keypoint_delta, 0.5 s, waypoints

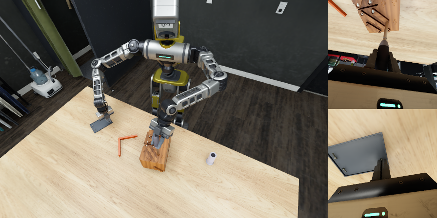R -451 985 683, 0 100 -1, 78 0 62, 2. L -63 724 356, -32 83 -45, 81 0 -58, 29. Base. Camera 1000, -3 78 62, 100 3 0

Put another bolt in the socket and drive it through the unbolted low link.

R505471497515499493505499490 L500505500492499506508500495 B500500500
